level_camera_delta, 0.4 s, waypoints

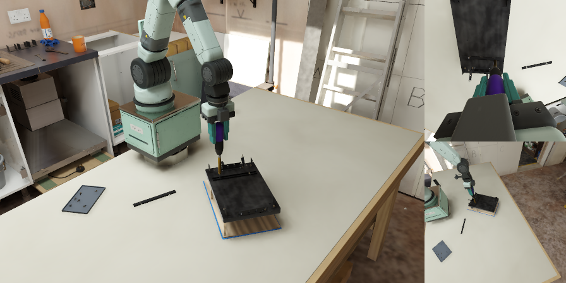R 2 595 1064, 0 100 0, -90 0 -44, 34. Camera 838, -2 50 87, 100 3 0

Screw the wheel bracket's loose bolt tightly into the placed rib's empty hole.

R500513500500500500490
